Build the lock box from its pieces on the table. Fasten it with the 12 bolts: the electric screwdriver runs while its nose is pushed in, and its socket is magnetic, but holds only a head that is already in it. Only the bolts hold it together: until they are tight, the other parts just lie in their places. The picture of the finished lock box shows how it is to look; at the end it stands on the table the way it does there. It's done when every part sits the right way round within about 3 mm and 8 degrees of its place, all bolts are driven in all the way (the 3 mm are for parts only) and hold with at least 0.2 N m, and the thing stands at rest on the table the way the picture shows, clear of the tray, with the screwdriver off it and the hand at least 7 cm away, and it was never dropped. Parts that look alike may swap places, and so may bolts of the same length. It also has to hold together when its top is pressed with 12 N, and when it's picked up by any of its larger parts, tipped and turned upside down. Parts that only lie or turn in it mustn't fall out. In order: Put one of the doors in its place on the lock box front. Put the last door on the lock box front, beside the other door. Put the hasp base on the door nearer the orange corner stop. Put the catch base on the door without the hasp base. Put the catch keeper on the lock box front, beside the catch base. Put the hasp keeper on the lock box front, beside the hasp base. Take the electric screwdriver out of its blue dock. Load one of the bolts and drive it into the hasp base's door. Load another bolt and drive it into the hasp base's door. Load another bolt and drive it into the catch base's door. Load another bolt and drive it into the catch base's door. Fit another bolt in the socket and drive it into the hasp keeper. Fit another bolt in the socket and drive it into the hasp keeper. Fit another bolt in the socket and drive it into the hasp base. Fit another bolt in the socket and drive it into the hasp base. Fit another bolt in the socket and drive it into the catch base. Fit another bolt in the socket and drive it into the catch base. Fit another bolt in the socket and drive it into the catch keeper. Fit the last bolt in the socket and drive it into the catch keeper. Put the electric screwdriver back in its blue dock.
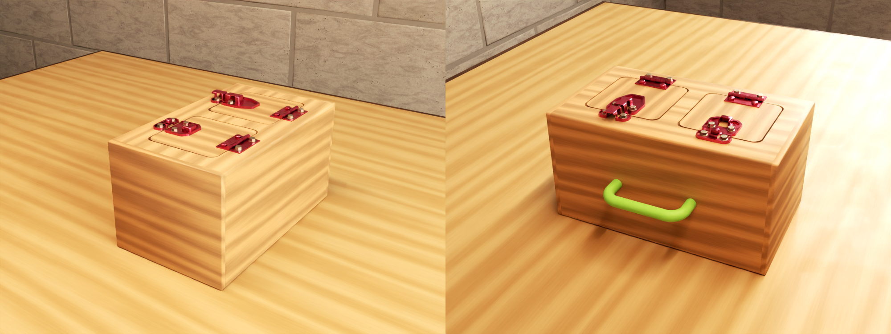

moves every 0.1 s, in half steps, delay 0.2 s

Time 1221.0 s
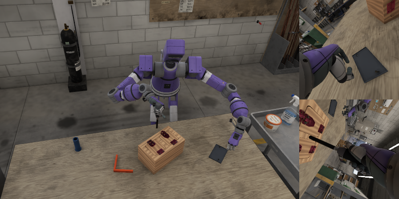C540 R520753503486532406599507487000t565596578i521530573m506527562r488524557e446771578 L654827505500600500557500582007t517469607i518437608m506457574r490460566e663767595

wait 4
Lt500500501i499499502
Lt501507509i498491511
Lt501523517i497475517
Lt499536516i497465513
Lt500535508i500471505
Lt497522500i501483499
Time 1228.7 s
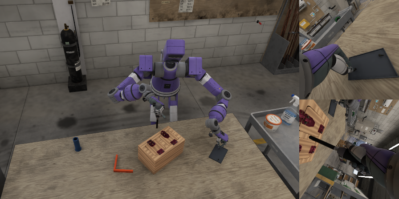C540 R520753503486532406599507487000t565596578i521530573m506527562r488524557e446771578 L645837519500600500404500527000t515462625i516444625m506456574r490460566e656779593

L501470511500534500500
L501468513500536500500
L503468512500536500500
L502472508500530500500
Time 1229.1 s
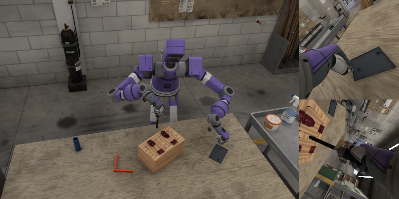C540 R520753503486532406599507487000t565596578i521530573m506527562r488524557e446771578 L645831522501600500413501550000t515462625i516444625m506456574r490460566e662773599

L501478506500524500500
L502484504501516502500
L504490503501510502500
hold
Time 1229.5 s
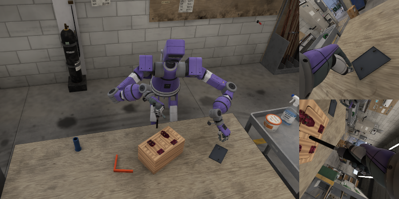C540 R520753503486532406599507487000t565596578i521530573m506527562r488524557e446771578 L645826523501600500424501565000t515462625i516444625m506456574r490460566e666768604

hold
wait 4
Lt500506501i499491502
Lt499522503i498475503
Lt500533502i499462501
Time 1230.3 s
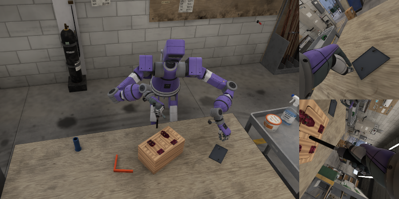C540 R520753503486532406599507487000t565596578i521530573m506527562r488524557e446771578 L645825523500600500425500567000t515462625i516444625m506456574r490460566e666768605

Lt501536499i499463497
Lt501528497i501480498
Lt500520496i500486496
Li501493498
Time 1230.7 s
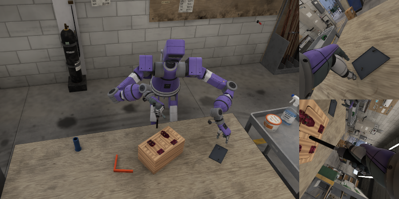C540 R520753503486532406599507487000t565596578i521530573m506527562r488524557e446771578 L645825523500600500425500567052t515497626i514404626m507456574r490460566e666768605

hold
hold
hold
hold
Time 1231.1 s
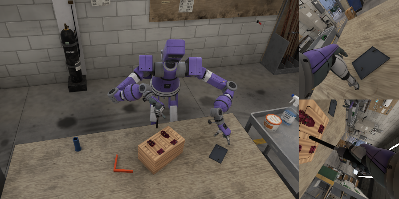C540 R520753503486532406599507487000t565596578i521530573m506527562r488524557e446771578 L645825523500600500425500567072t515512623i516395624m506456574r490460566e666768605

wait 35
Lt500497501i499509502
L498502501498496501500t500492502i499515502e500496496
L498504501498492501500t500489501i500516497
L498506501496486502500t500488501i500512493
L497512504495480504500t500491498i500510486
L495516504492474506500t500491493i501511486
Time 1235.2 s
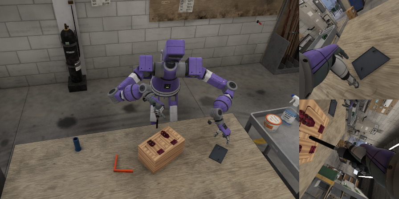C540 R520754503486532406599507487000t565596578i521530573m506527562r488524557e446771578 L645826523500600499423501563054t515503625i515412624m506456574r490460566e666768604

L494518505491468504500t500489486i501510490
L494518505491466504500t501489484i502510495
L494520505491466504500t501490488i501509499
L494518505488466503500t501489494i501511500
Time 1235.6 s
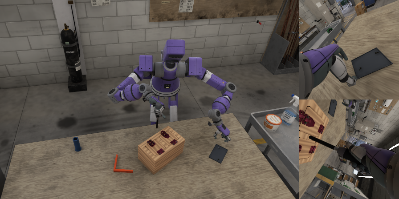C540 R520753503486532406599507487000t565596578i521530573m506527562r488524557e446771578 L644829524497600493411501546033t516489616i516425608m506456574r490460566e664772602

L492520506488466503500t501490498i501505500
L492520506489466501500t501489499i501505500
L491518504489466501500
L491520504489466501500t500494500e480522485
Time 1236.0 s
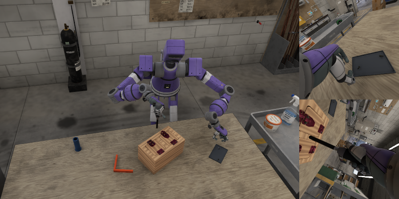C540 R520753503486532406599507487000t565596578i521530573m506527562r488524557e446771578 L642833525497599484402501522016t517476607i518435608m507456574r490460566e660778600

L493518503491468500500t500502499i501504498m500500499
L493514503491472500500t501494496i502511494m500500497r500499498
L494514505493478499500t502486492i503517490r500500497
L495508504495486498500t502484493m500500497
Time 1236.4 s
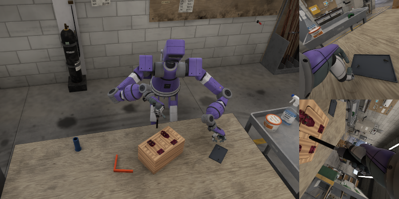C540 R520753503486532406599507487000t565596578i521530573m506527562r488524557e446771578 L641837525502597476400501497009t517471606i519439607m507456574r490460566e656783598

L496506502497492499500t500503503i498490505m500500502r500500502
L500502500500496500500t499507505
hold
L500500500
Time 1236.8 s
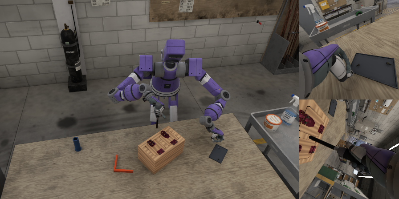C540 R520753503486532406599507487000t565596578i521530573m506527562r488524557e446771578 L640839526505596473401502487000t518463603i520445604m507456572r490460564e654785597

hold
hold
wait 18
L502504495
L506510489
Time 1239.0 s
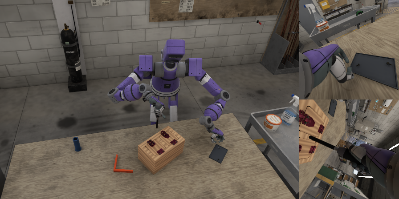C540 R520753503486532406599507487000t565596578i521530573m506527562r488524557e446771578 L640839526505596473401502487007t518469606i518437608m507456574r490460566e654785597

L509518481500502500500
L511522475
L510524478498502501500
L507522481498502501500
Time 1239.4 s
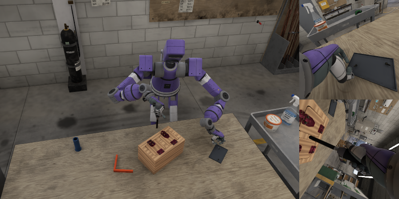C540 R520753503486532406599507487000t565596578i521530573m506527562r488524557e446771578 L642842522505596473401502488007t518469606i518437608m507456574r490460566e653786595

L505520491
L500516496
L499510498
L502506499
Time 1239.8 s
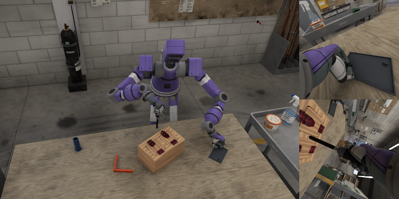C540 R520753503486532406599507487000t565596578i521530573m506527562r488524557e446771578 L643847519504596473401501489007t518469606i518437608m507456574r490460566e651787594

hold
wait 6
L500502500
L500504500
L498504501
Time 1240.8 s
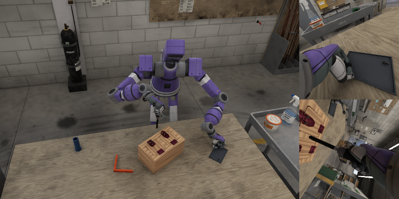C540 R520753503486532406599507487000t565596578i521530573m506527562r488524557e446771578 L643847519504596473401501489007t518469606i518437608m507456574r490460566e651788594

L498504501
hold
hold
hold
hold
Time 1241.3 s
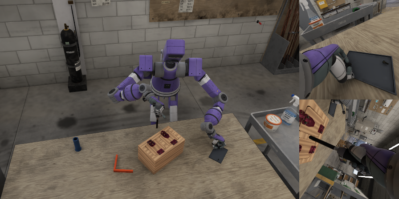C540 R520753503486532406599507487000t565596578i521530573m506527562r488524557e446771578 L643848519504596472401501489007t518468606i518437608m507456574r490460566e650788594

hold
Lt499501501e484528514
hold
L501504502
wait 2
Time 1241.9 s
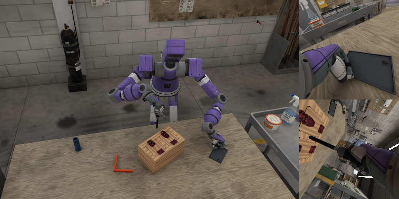C540 R520753503486532406599507487000t565596578i521530573m506527562r488524557e446771578 L643848519504596472401501489007t518468606i518437608m507456574r490460566e648791596

Lt500499500i500501500
Lt500497499i500503499m500500499r500500498
Lt500495498i500504498m500500497r500500497
hold
Lt500497499i500502499m500500497r500500497
L500500500500500500500m500500497r500500497
Li500501500m500500497
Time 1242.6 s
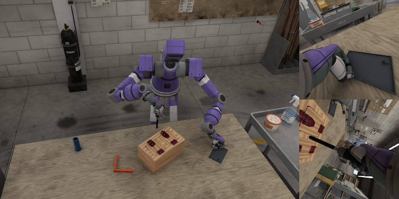C540 R520753503486532406599507487000t565596578i521530573m506527562r488524557e446771578 L643848519504596472401501489001t518465605i518441606m507456571r490459563e648791596

Lt500498500i500501500m500500497r500500497
Li500502500m500500497
Lm500500497r500499497
Lt499504502i499498502m500500506r500501506
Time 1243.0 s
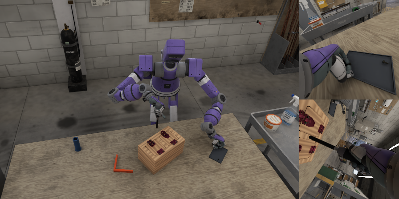C540 R520753503486532406599507487000t565596578i521530573m506527562r488524557e446771578 L643848519504596472401501489000t518463605i519442606m507456567r490459560e648791596

Lt499502501i499498501m499500508r500501507
Lt500499500i500501500m500500506r500500505
L500502500t500497499m500500499r500499499
Lt500496499i500504499m500500497r500500497
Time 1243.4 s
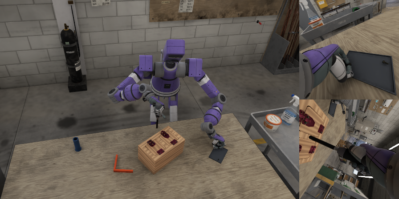C540 R520753503486532406599507487000t565596578i521530573m506527562r488524557e446771578 L643848519504596472401501489001t518464606i518441607m506456572r490460564e648791596

Lt500497499i500503499m500500497r500500497
Lm500500497r500500497
Lm500500497r500500497
Lt500498500i500502500m500500497r500500497
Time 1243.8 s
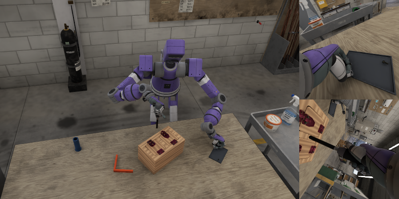C540 R520753503486532406599507487000t565596578i521530573m506527562r488524557e446771578 L643848519504596472401501489000t518461605i519445606m506456570r490460562e648791596

Lm500500497
Lm500500497r500499498
Lt500497499i501502499m500499498
Lm500499498
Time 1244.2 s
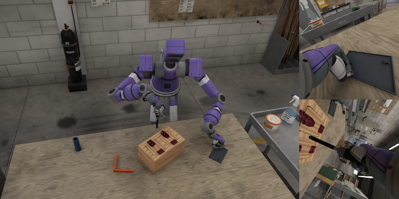C540 R520753503486532406599507487000t565596578i521530573m506527562r488524557e446771578 L643848519504596472401501489000t518460605i519445607m507456566r490460558e648791596

Lr499499499
Li500503499
Lr500499499
hold
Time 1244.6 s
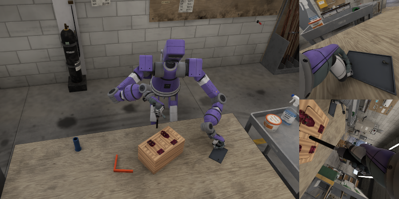C540 R520753503486532406599507487000t565596578i521530573m506527562r488524557e446771578 L643848519504596472401501489000t518460605i520445607m507455563r490458557e648791596

hold
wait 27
L500498500
L500494500
L500488500500504500500i501504498
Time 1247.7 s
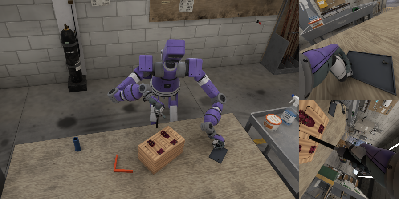C540 R520753503486532406599507487000t565596578i521530573m506527562r488524557e446771578 L643848519504596472401501489000t518460605i519445607m507455563r490458556e648791596

L498484501500508500500
L495486504500514500500
L493488503500520500500
L495494503500514500500
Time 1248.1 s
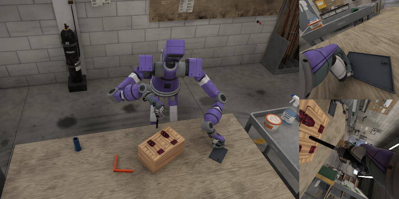C540 R520753503486532406599507487000t565596578i521530573m506527562r488524557e446771578 L642846519503596472400501493000t518460606i519446607m507455563r490458556e650790597

L498498501
hold
hold
hold
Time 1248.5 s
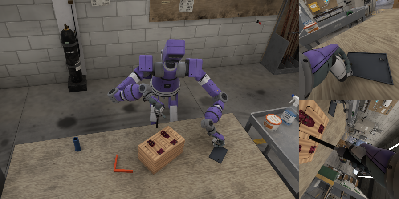C540 R520753503486532406599507487000t565596578i521530573m506527562r488524557e446771578 L641845520501596472400501501000t518460606i519446607m507455563r490458556e652789599

Lt500497499
Le492516506
L499500498e477536517
Le466548522
L500500500e460552523
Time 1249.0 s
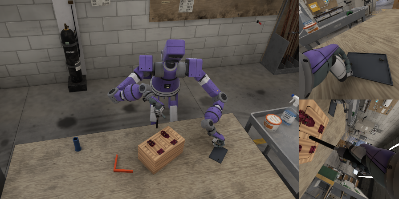C540 R520754503486532406599507487000t565596578i521530573m506527562r488524557e446771578 L641845520500596472400501501000t518460606i519446607m507455563r490458556e650793600

Le456552523
L500500500499500498500e450548521
Le442548518
Le439546515
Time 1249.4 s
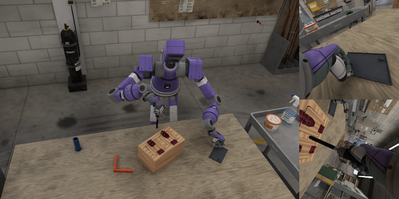C540 R520753503486532406599507487000t565596578i521530573m506527562r488524557e446771578 L641844519500596472400500501000t518460606i519446607m507455563r490458556e640804605

Le433542513
L501500502e430538511
Le452524505
hold
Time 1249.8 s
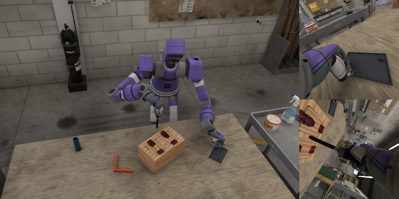C540 R520753503486532406599507487000t565596578i521530573m506527562r488524557e446770578 L641844519500596472400501501000t518460606i519446607m507455563r490458556e626812607

hold
hold
hold
hold
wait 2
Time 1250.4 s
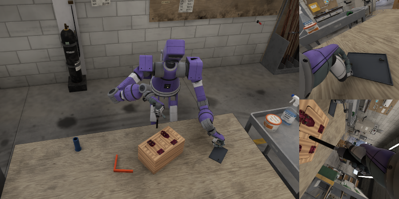C540 R520753503486532406599507487000t565596578i521530573m506527562r488524557e446771578 L641844520501596472400501501000t518460606i519446607m507455563r490458556e624814608

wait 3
R504500503502502499500
R510498507504504500500
R522498514508510498500 L496500502500510500500
R534498522512514497500 L493500503500526500500
R546500527516520497500 L489500505500536500500
R554500530520526495500 L487500506500536500500
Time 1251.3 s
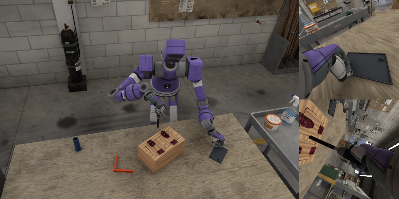C540 R523754505481536409598506482000t565596578i521530573m506527562r488524557e451771573 L641844520499596472400501506000t518460606i519446607m507455563r490458556e626814610

R557508533521528493500 L487500506500538500500
R553518533521528493500 L488502503500538500500
R549532530521530493500 L486502504500538500500
R545542525520530491500 L487502506498536501500
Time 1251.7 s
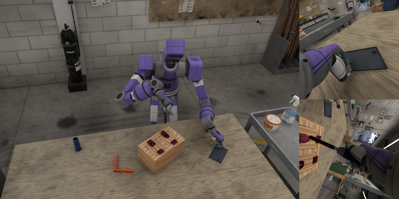C540 R533756512467549419594506466000t565596578i521530573m506527562r488524557e468770562 L638845521492596474406502534000t518460606i519446607m507455563r490458556e632812617

R542548524519530489500 L486500504498536501500e536482525
R541552523518528487500 L486500504500536500500
R541554523520528486500 L486502504500538500500
R541554523520530486500e552514498 L486502504498538501500t501497499
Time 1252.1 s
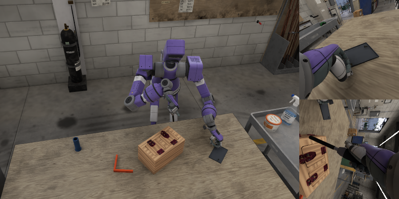C540 R542766518455562436584505446000t565596578i521530573m506527562r488524557e484773558 L634845522486596477419502558000t518460606i519446607m507455563r490458556e639809622

R540552523517530485500e537496494 L487500506500538500500
R540552523515528484500e520476486 L486500504500536500500
R537554523514528482500e515470484 L486502504501536502500
R534552522513528481500e519476489 L486500504499538503500
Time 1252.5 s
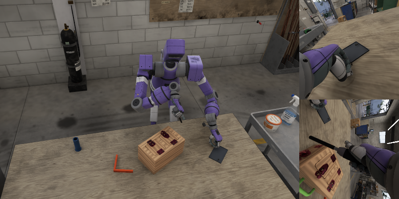C540 R551778524450574455571505430000t565596578i521530573m506527562r488524557e492773556 L631845523480596482438503579000t518460606i519446607m507455563r490458556e646804625

R534554522513530481500e524492495 L486500504498538501500
R536554521512528479500e527506501 L486502502500536500500
R534558522512528479500e524512504 L486502502500538500500
R529560520510528478500e517510503 L486502502500538500500
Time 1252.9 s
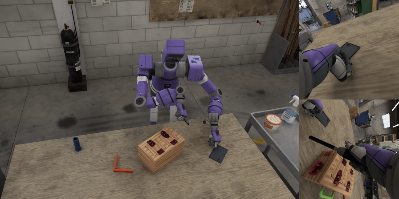C540 R558790529452584473555504416000t565596578i521530573m506527562r488524557e498771555 L628846524476596487462503593000t518460606i519446607m507455563r490458556e653797625

R525560517508528479500e512508501 L486500504501536502500
R522562514508530479500e508506503 L486500504499536503500
R520562510507530477500e506506504 L486500504498538501500
R518566511504528476500e503514505 L486500502500538500500
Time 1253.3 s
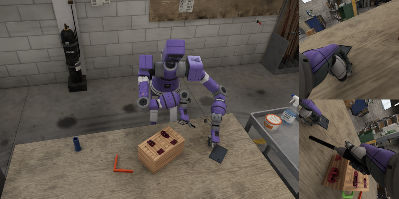C540 R565804534462592488536503407000t565596578i521530573m506527562r488524557e501773556 L624846525473596495489502599000t518460606i519446607m507455563r490458556e659790623

R517568512502528477500 L486502504500536500500
R517564512502528477500 L488502503500534500500
R518566514502528477500e506548526 L488506503501530502500
R515564513499528478500 L490508502501522502500
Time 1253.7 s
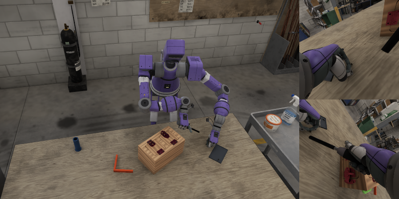C540 R570819537476597498515502401000t565596578i521530573m505527562r488524557e502780559 L622847526473596502517503598000t518460606i519446607m507455563r490458556e661786618

R515566513498530477500 L494510501498516501500
R516566515496528478500 L496510500500508500500
R516564515495526480500e507542530 L498508501500504500500
R514558511496524482500 L500506500
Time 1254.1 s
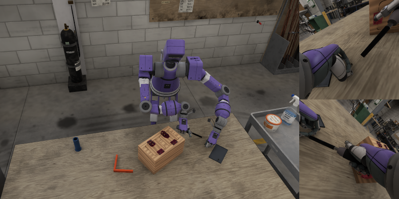C540 R574834539493600502493501400000t565596578i521530573m505527562r488524557e503790566 L620848527473596506532503595000t518460606i519446607m507455563r490458556e660787616

R511550508495520485500 L500506500
R508542507497514488500
R504532505497508493500
R503520501498504496500
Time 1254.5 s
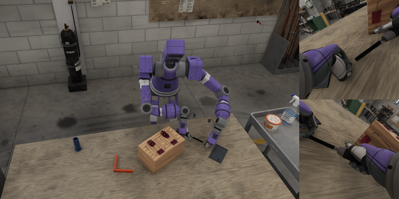C540 R577846542505600499476500403000t565596578i521530573m505527562r488524557e505797571 L620849526473596506533503594000t519460606i519446607m507455563r490458556e660788616

R501512502
R500506500
hold
hold
